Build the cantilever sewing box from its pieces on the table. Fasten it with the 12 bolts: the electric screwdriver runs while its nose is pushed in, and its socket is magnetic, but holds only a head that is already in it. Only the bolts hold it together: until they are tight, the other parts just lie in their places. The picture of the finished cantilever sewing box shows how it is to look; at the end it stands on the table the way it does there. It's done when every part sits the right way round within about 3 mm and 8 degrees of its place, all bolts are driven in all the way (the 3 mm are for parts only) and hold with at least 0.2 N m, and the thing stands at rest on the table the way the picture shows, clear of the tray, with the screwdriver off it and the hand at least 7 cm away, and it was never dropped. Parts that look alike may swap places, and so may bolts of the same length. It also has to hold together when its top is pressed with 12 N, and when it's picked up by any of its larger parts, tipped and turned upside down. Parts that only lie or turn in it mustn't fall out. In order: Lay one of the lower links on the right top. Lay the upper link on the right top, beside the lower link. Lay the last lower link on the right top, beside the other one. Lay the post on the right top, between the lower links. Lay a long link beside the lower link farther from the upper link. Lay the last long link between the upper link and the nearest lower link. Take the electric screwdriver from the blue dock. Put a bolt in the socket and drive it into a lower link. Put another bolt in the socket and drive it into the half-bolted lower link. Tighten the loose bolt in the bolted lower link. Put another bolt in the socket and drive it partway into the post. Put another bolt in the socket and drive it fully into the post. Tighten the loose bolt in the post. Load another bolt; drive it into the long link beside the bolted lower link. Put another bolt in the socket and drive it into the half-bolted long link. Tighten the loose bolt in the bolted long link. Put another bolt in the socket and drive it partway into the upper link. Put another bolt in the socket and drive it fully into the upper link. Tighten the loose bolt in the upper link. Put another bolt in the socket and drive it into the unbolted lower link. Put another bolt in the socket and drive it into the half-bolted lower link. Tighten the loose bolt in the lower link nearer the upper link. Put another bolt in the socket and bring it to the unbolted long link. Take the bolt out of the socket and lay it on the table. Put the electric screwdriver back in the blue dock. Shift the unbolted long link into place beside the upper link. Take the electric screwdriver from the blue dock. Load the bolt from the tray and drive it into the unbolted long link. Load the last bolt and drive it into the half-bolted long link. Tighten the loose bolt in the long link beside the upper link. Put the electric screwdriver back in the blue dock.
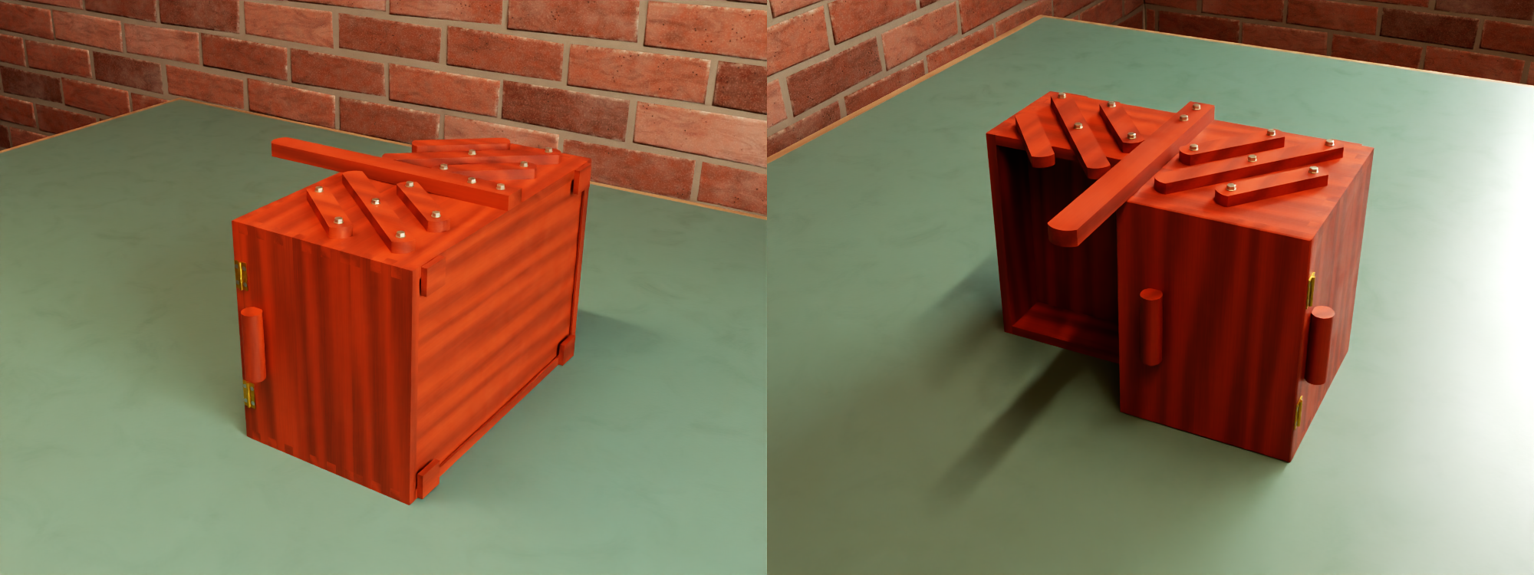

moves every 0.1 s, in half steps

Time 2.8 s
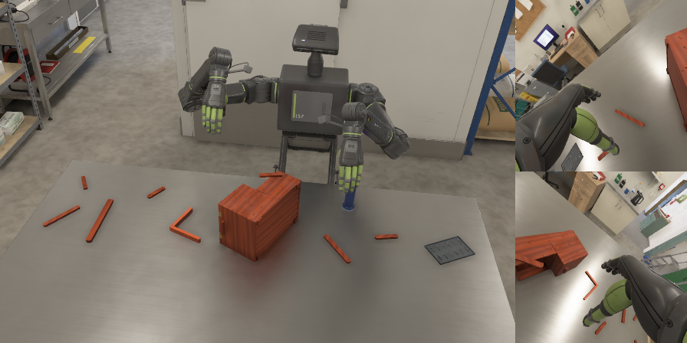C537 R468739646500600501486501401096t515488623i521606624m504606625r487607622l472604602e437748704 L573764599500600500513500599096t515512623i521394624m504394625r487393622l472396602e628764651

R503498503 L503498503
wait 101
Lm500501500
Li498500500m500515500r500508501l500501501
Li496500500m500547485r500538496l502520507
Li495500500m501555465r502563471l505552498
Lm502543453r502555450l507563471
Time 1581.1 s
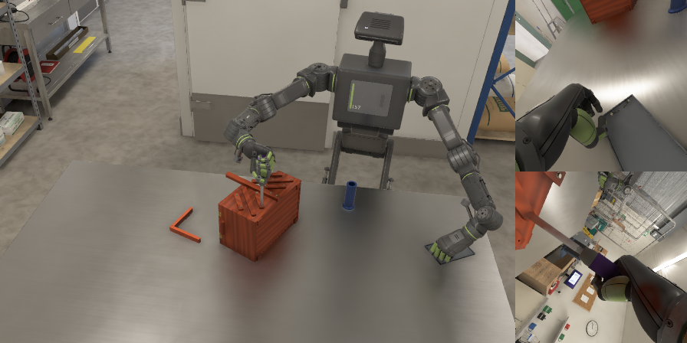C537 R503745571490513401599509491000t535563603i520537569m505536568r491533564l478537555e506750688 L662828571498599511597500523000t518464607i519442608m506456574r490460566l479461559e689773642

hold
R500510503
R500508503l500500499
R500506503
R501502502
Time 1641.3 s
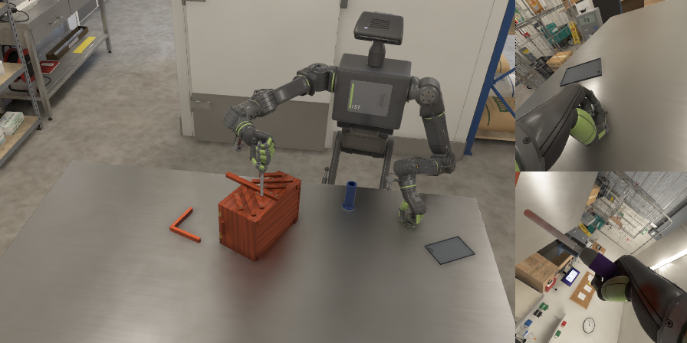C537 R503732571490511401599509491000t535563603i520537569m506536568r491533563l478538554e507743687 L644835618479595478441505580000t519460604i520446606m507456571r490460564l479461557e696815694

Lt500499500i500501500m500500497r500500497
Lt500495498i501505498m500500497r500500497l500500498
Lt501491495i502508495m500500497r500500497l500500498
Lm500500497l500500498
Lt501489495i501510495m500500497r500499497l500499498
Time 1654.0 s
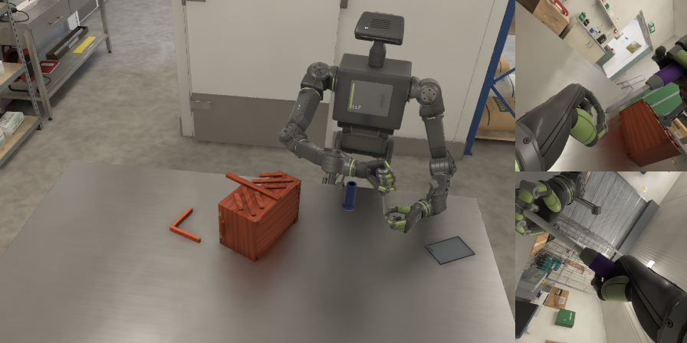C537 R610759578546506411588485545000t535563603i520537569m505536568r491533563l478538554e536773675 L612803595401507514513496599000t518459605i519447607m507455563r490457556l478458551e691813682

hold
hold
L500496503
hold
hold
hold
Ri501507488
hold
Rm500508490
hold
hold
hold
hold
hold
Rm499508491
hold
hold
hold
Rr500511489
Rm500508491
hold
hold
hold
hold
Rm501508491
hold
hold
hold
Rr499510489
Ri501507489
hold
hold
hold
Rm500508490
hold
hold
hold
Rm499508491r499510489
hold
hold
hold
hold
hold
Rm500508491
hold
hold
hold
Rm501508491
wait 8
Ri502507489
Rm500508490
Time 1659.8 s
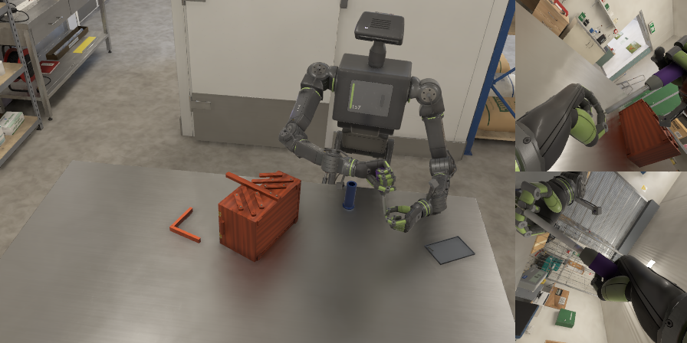C537 R610759578546507411588485545000t535563603i520537569m505536568r491533563l478538554e536773675 L612802595401507514513496599000t519459605i519447607m507455563r490457556l478458551e691813682

hold
hold
hold
hold
Rm499508491
hold
Ri501508489
hold
hold
hold
hold
Rm500508491
Lt501490494
hold
hold
Rm501508490 L500498503
L500500503
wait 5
Rm500508491
hold
hold
hold
Li502511492
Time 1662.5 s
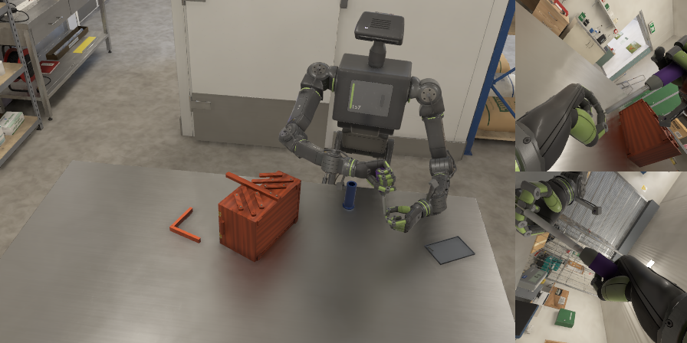C537 R610759578546506411588485545000t535563603i520537569m506536568r491533564l478538554e536774675 L612803595401507514513496599000t519459605i519447607m507455563r490457556l478458551e691813682

hold
Rm499508491
hold
L500498503
Ri501507489
hold
hold
hold
hold
Rm500508490
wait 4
Rm501508490
hold
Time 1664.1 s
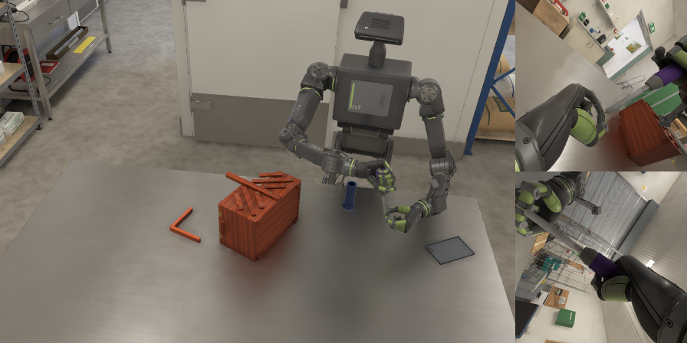C537 R610759578546506411588484544000t535563603i520537569m506536568r491533563l478538554e536774675 L612803595401507514513496599000t519459605i520447607m507455563r490457556l478458551e691813682

hold
hold
hold
hold
Rm500508491
hold
hold
hold
hold
Rm499508490
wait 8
Rm500508491
Ri501507488
hold
hold
hold
hold
hold
Rm501508490
hold
hold
hold
hold
hold
Rm500508491
hold
hold
hold
hold
Rm499508491
hold
hold
hold
hold
hold
hold
Lt500495497i500506496
Lt500501500i500501500
Lt500502500i500498500
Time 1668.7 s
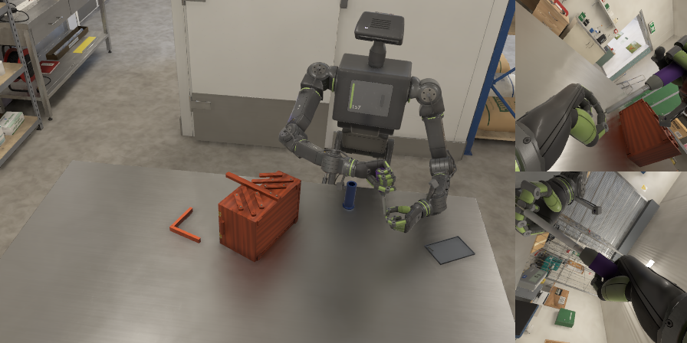C537 R610759578546506411588485544000t535563603i520537569m505536568r491533564l478538554e536774675 L612803595401507514513496599000t519459605i519447607m507455563r490457556l478458551e691813682

Ri501508489m500508490 Lt500504500i501496500
Lt500503500
Lm500500502r500501501l500501501
Rm501508491 Lt499502501i499498501m500501506r500501502
Lr500502506l501502505
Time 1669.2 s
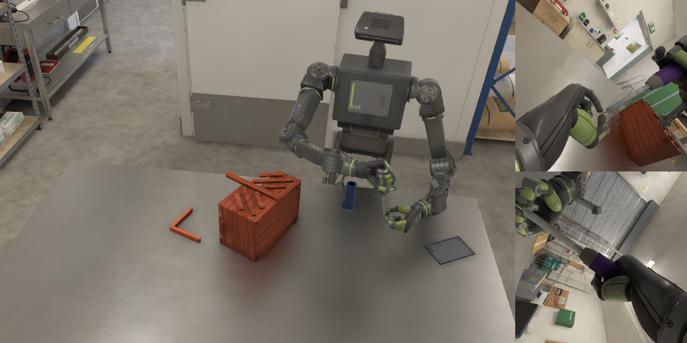C537 R610759578546506411588485545000t535563603i520537569m506536568r491533563l478538554e536773675 L612803595401507514513496599000t518463606i520442607m507456566r490458557l478459552e691813682

Lm500500506r500501504l500501503
Lm499500506r500501507l501502506
Li499500500r500501505
Lm500500503l501501504
Lm500500502
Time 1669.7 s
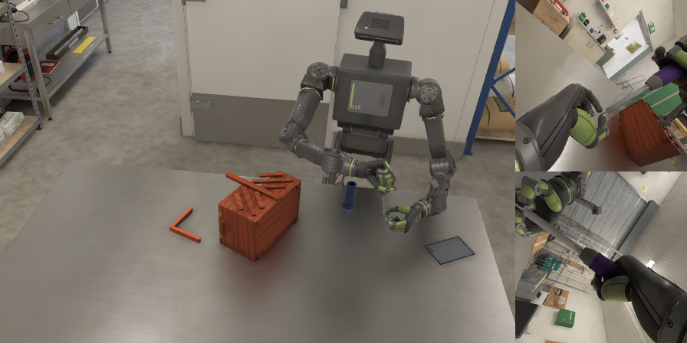C537 R610759578546506411588485545000t535563603i520537569m506536568r491533563l478538554e536773675 L612803595401507514513496599000t518464606i518442608m506456573r490460565l479461559e691813682

L503496500m500500501r500500501
L508496501
Rm500508490 L514496501
R498488504501502502500 L517500502
R499472506499504506500 L521502501
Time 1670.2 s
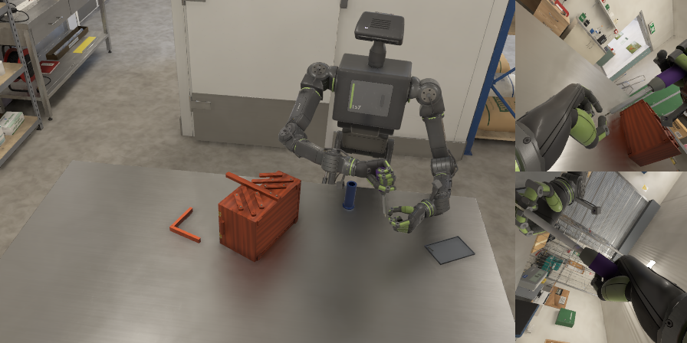C537 R610757578545507411589486544000t535563603i520537569m506536568r491533563l478538554e535773675 L616803595401507514513496599000t518464606i518442608m506457574r490460566l479461559e692812683

R501450507499508511500 L527506498497504497500
R502432509498510517500 L532508494494510492500
R500414510498514520500m499508491 L534506490491516486500
R498402510498518523500 L534506490490520482500
R475410510497518521500 L531504490489522480500
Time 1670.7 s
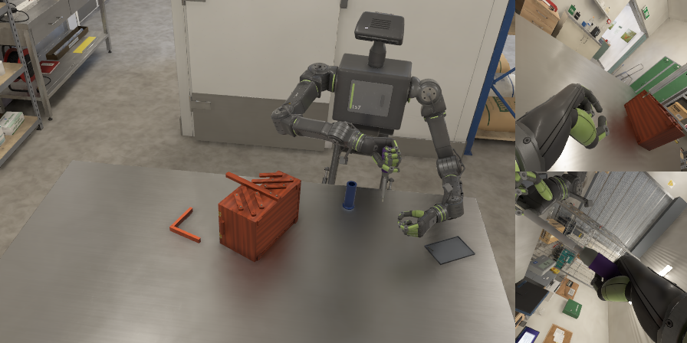C537 R609737579532511406595503532000t535563603i520537569m505536568r491533563l478538554e527752673 L625806592405519525526500597000t518464606i518442608m506457574r490460566l479461559e696809678

R440436508498516517500r499510489 L528502490488524479500
R409468506502514509500 L525502490488524479500
R394486504501512502500 L525502490488524479500
R393496505500510500500m500508491 L525502490488524479500
R397500504500510500500 L526504491488524479500
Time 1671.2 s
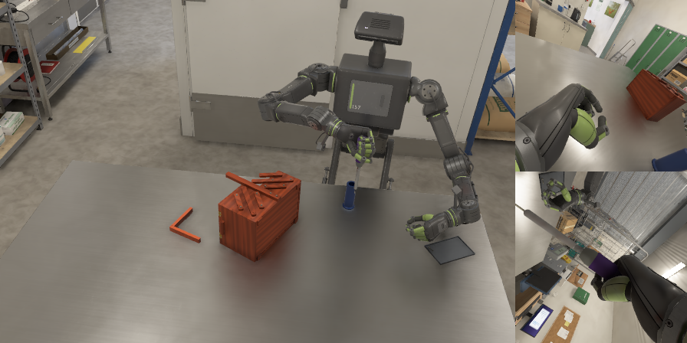C537 R584731580519511403598508520000t535563603i520537569m505536568r491533563l478538554e514743681 L633808590418540542547504588000t518464606i518442608m506457574r490460566l479461559e698799665

R396498503500510500500 L528504490488524479500
R397500504501510502500m501508490 L528504490487522477500
R394500504501510502500 L528502490485520476500
R394500504500510500500 L528504493485520476500
R393500503502510499500 L529506491484520477500
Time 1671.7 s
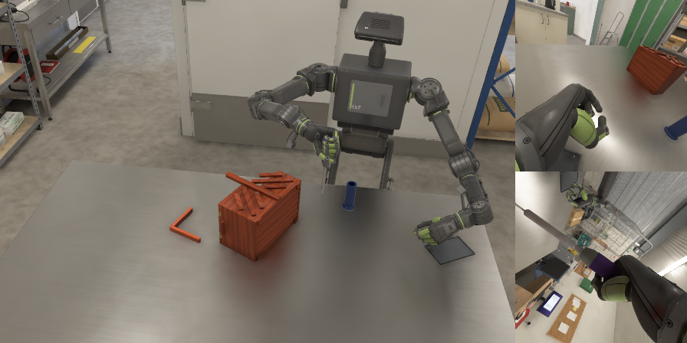C537 R558732581511511401599509512000t535563603i520537569m506536568r491533563l478538554e504747690 L640811587436559550563503578000t518464606i518442608m506457574r490460566l479461559e698789655

R394498504502510499500 L532508489484518477500
R397498504500510500500 L532508489482514476500
R396498503501510502500 L534510490480514475500
R398496502501510502500 L534510490478512477500
R398496502500512500500m500508491 L534512490477508478500
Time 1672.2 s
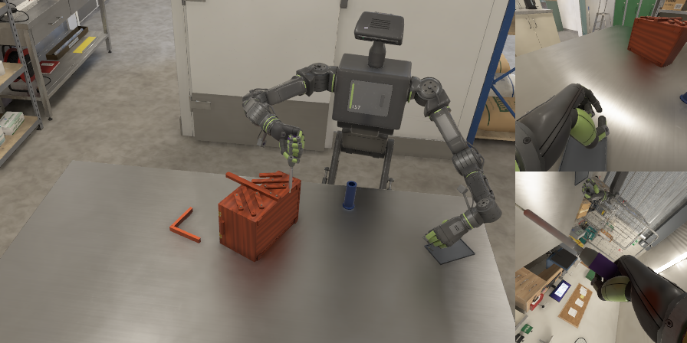C537 R526732581501511401600508502000t535563603i520537569m506536568r491533563l478538554e499748697 L651815583460581544574501567000t518464606i518442608m506457574r490460566l479461559e699782650

R399498503502512499500 L534512490475506479500
R396498503502510499500 L533516493475506479500
R396498500501510502500 L533520493477506478500
R399498500501510502500i502507488 L532526492477506478500
R416502502500510500500 L526528494480504483500
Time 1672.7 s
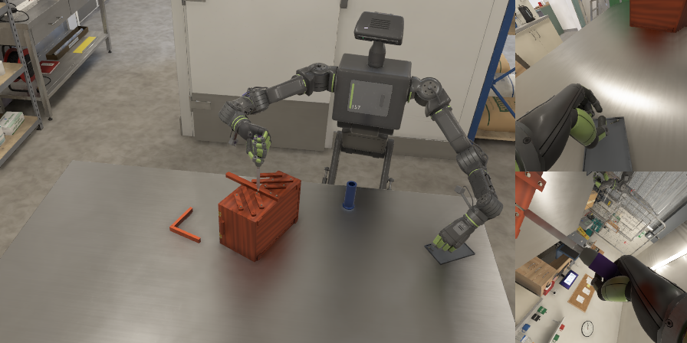C537 R498733581492511401599508493000t535563603i520537569m506536568r491533563l478538554e499746697 L660822580480594526578500562000t518464606i518442608m506457574r490460566l479461559e704782653

R447512502 L514532499
R476516502 L504530502496500498500
R493516501503502500500 L501522502
R500510503 L501512504
hold
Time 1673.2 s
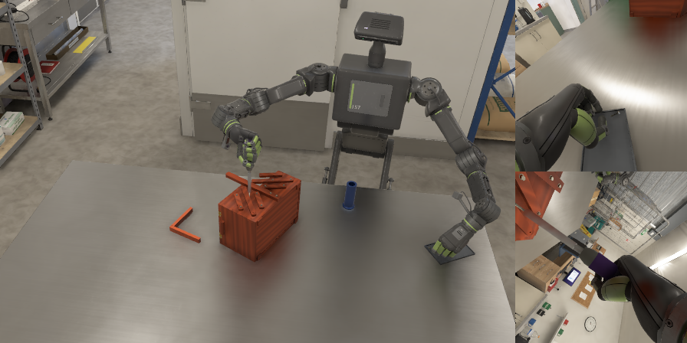C537 R493737581490512401599508491000t535563603i520537569m506536568r491533563l478538554e500747696 L661828579481596523578500562000t518464606i518442608m506457574r490460566l479461559e704785655

Rm499508491
hold
hold
hold
Ri501507489
Rm500508491
L501498502
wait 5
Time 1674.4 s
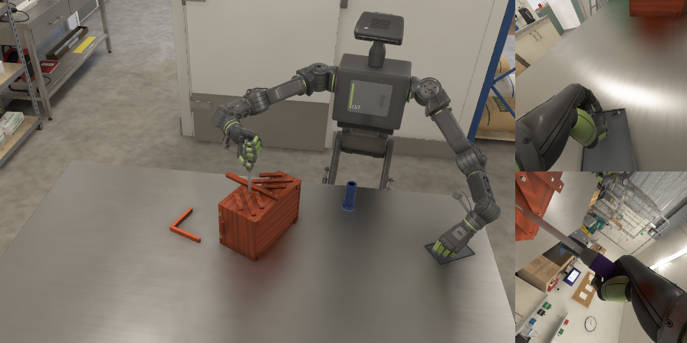C537 R493737581490512401599508491000t535563603i520537569m505536568r491533563l478538554e500747696 L662828579481596523578500562000t518464606i518442608m506457574r490460566l479461559e704785655

Rm501508491
hold
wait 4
Rm500508491
hold
hold
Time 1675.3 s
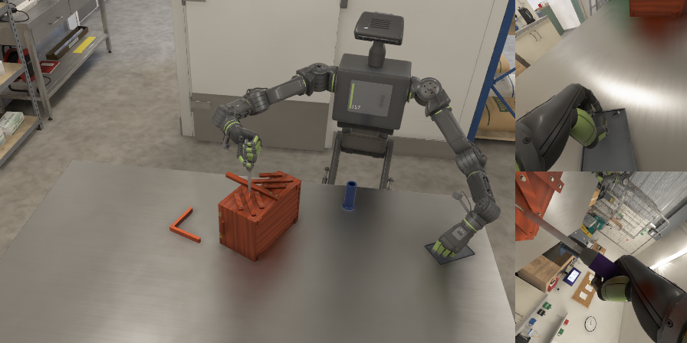C537 R493737581490512401599508491000t535563603i520537569m506536568r491533563l478538554e500747696 L662828579481596523578500562000t518464606i518442608m506457574r490460566l479461559e704785655

hold
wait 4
Rm499508491
R501496502
R500498497
R501500494i501508489r500511489
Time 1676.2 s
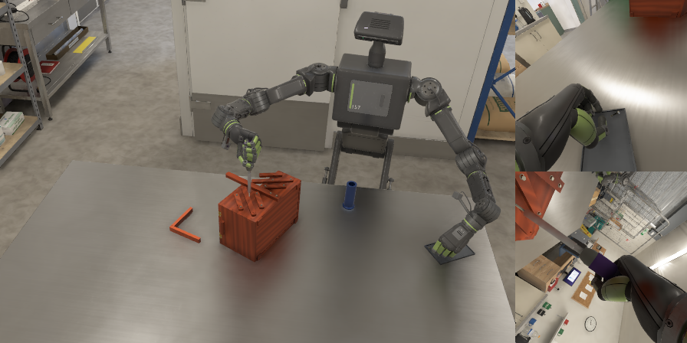C537 R492737581490512401599508491000t535563603i520537569m505536568r491533563l478538554e500747696 L662828579481596523578500562000t518464606i518442608m506457574r490460566l479461559e704785655

R501500492
R499500493
R501500494m500508491
R499498496
R500498497r499510489
